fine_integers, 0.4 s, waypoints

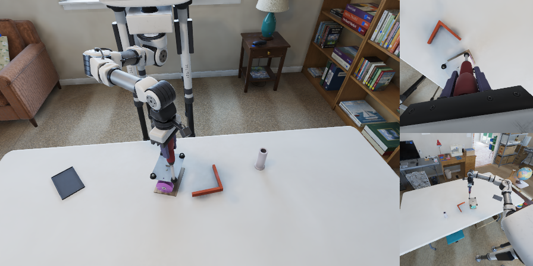R 811 67 271, -1 1 -100, 86 -51 -1, 37. Base. Camera 1349 125 851, -72 6 -69, 9 100 -1
81055,6687,27077,-27193,-15444,22,3684,0,0,0

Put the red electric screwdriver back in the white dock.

81056,6678,27378,-27200,-15451,29,2700,-13,14,0
